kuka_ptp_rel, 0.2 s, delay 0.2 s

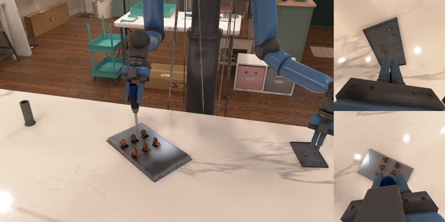R joints -6 -13 123 -2 -79 6, 456 -185 209, 51 2 -86, 0 -100 -2, 35. L joints 47 9 77 9 -85 -64, 384 494 57, 13 -10 -99, 28 96 -6, 8. Torso joints 785. Camera 1369 166 747, -83 -20 -52, -24 97 0

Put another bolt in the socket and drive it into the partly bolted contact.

R: PTP_REL {A1 -0.07, A2 -0.07, A3 0.09, A4 -0.05, A5 0.00, A6 0.06}
R: GRIP(0.4)
L: PTP_REL {A1 0.41, A2 0.07, A3 -1.15, A4 0.42, A5 1.34, A6 -0.93}
L: GRIP(9.3)
